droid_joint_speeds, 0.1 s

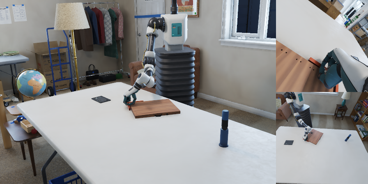R joints 21 12 57 -28 -74 89, 470 -454 18, 1 -4 -100, 8 -100 4, 0, tips 18 41 106, 19 54 107, 7 45 63, -10 43 56, -22 42 51. Torso joints 420. Base. Camera 2347 -584 692, -95 10 -29, 12 99 -4

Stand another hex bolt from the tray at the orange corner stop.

[0.00, 0.00, 0.00, 0.00, 0.00, 0.00, 1.00, 0.000, 0.000, 0.000, 0.000, 0.000, 0.000, 0.000, 0.000, 0.000, 0.000, 0.000, 0.000, 0.000, 0.000, 0.000, 0.000, 0.000, 0.000, 0.00]
